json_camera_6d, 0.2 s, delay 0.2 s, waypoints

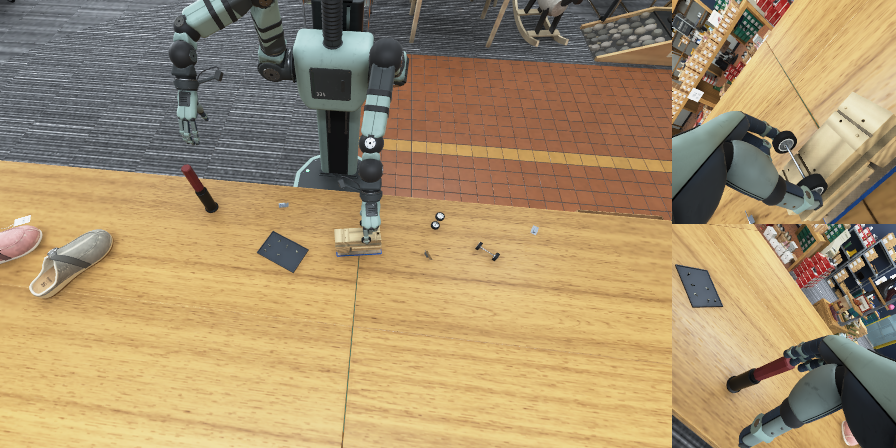R -412 -287 966, 1 49 87, -12 87 -48, 81, tips 13 -10 103, 18 89 104, 3 89 105, -11 90 102. L 93 20 990, 2 49 87, -5 -87 49, 45, tips 12 0 105, 13 -78 106, 5 -37 53, -8 -36 47. Base. Camera 983, -1 -49 -87
{"right": {"position": [-0.412, -0.287, 0.966], "rotation": [0.993, 0.098, -0.070, -0.120, 0.868, -0.482], "gripper": 0.081, "thumb": [0.013, -0.010, 0.103], "index": [0.018, 0.089, 0.104], "middle": [0.003, 0.089, 0.105], "ring": [-0.011, 0.090, 0.102]}, "left": {"position": [0.093, 0.020, 0.990], "rotation": [-0.998, 0.055, -0.013, -0.054, -0.869, 0.492], "gripper": 0.045, "thumb": [0.012, 0.000, 0.105], "index": [0.013, -0.078, 0.106], "middle": [0.005, -0.037, 0.053], "ring": [-0.008, -0.036, 0.047]}, "base": [0.000, 0.000, 0.000]}

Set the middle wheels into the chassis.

{"right": {"position": [-0.412, -0.286, 0.966], "rotation": [0.993, 0.098, -0.070, -0.120, 0.868, -0.482], "gripper": 0.081, "thumb": [0.013, -0.010, 0.103], "index": [0.018, 0.089, 0.104], "middle": [0.003, 0.089, 0.105], "ring": [-0.011, 0.090, 0.102]}, "left": {"position": [0.095, 0.024, 0.997], "rotation": [-0.998, 0.055, -0.013, -0.054, -0.869, 0.491], "gripper": 0.031, "thumb": [0.013, -0.015, 0.106], "index": [0.014, -0.067, 0.108], "middle": [0.005, -0.037, 0.053], "ring": [-0.008, -0.036, 0.047]}, "base": [0.000, 0.000, 0.000]}
